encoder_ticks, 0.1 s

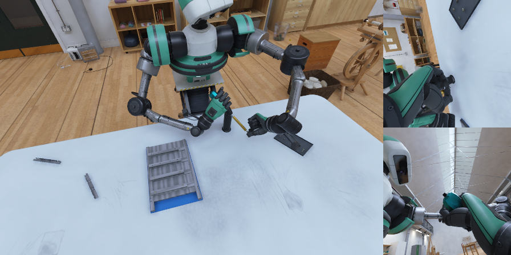R joints 34 32 -58 100 0 65 96, 313 56 226, -59 78 22, 48 12 87, 0, tips 36 65 102, 20 36 71, 5 34 71, -9 29 68, -20 28 67. L joints 95 30 -100 67 -52 107 -18, 464 107 93, -31 -67 -68, 78 -58 22, 0, tips 18 -39 106, 21 -52 108, 7 -45 63, -10 -43 57, -22 -42 51. Torso joints 205. Base. Camera 956 -221 694, -70 12 -71, 21 98 -5
2436,2409,1383,3190,2042,2791,3144,0,36,65,102,20,36,71,5,34,71,-9,29,68,-20,28,67,3129,2390,913,2815,1460,3265,1839,0,18,-39,106,21,-52,108,7,-45,63,-10,-43,57,-22,-42,51,205,0,0,2048

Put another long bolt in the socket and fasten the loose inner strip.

2438,2410,1383,3192,2040,2790,3144,0,34,71,99,21,45,54,5,45,56,-10,40,51,-22,39,48,3131,2394,914,2826,1466,3264,1852,0,19,-45,103,21,-46,104,7,-45,63,-10,-43,56,-22,-42,52,205,0,0,2048
